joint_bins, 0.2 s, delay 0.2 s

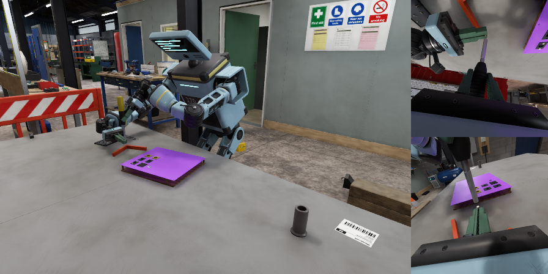R joints 82 14 -42 47 -64 78 -90, 615 -29 71, -12 96 -23, 99 13 0, 2. L joints 98 9 -62 97 28 -94 57, 614 -18 198, 69 -12 -72, 17 99 0, 30. Torso joints 367. Base. Camera 1184 1174 523, -66 -68 -32, -71 70 0

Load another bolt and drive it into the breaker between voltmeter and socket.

128 128 128 128 128 128 128 0 129 129 125 128 129 130 131 1 128 128 128 128
